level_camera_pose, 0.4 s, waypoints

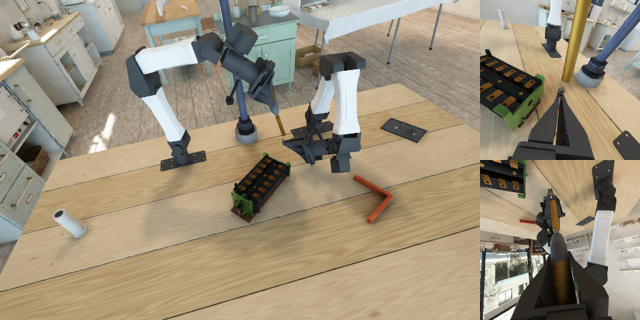R 60 402 656, 80 59 -11, 14 0 99, 30. L 108 574 647, -90 33 28, 29 0 96, 3. Camera 682, -8 70 71, 99 11 0
R515601414580559489514500599030 L527644412410533528529500596003

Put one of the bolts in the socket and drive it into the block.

R515601414580559489514500599025 L528639412410533528529499596000
